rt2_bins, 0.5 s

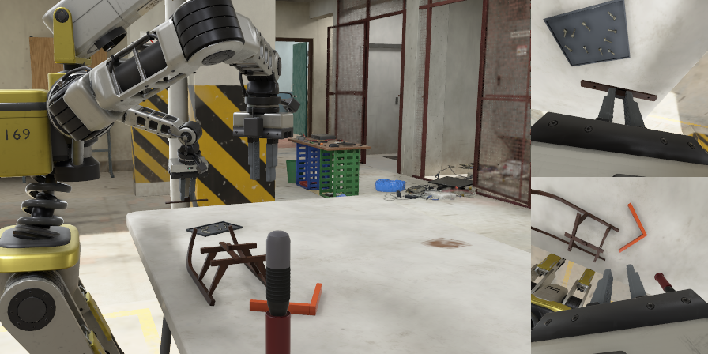R 380 -200 271, 0 0 -100, 64 -77 0, 26. L 355 469 105, -1 30 -95, -100 -4 0, 17. Base. Camera 27 -1250 447, 32 93 -16, 95 -32 0

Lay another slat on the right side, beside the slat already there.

0 128 128 128 128 128 128 195 130 36 139 128 128 196 255 128 128 128
